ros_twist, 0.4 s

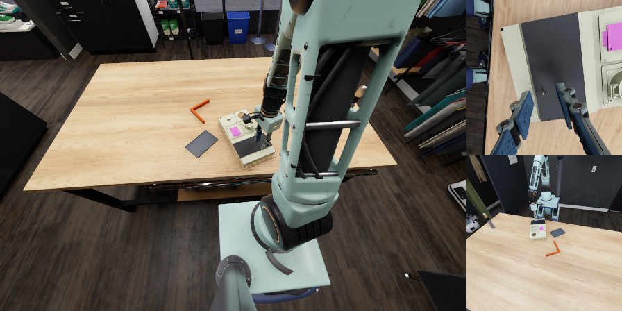R 374 -32 856, 0 0 -100, 91 41 0, 38. Base. Camera -14 129 1427, 50 -5 -87, -9 -100 0

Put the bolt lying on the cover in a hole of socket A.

twist: {linear: {x: 0.000, y: -0.001, z: -0.012}, angular: {x: 0.00, y: 0.00, z: 0.01}}
gripper: {position: 0.032}
cmd_vel: {linear: {x: 0.000, y: 0.000}, angular: {z: 0.000}}
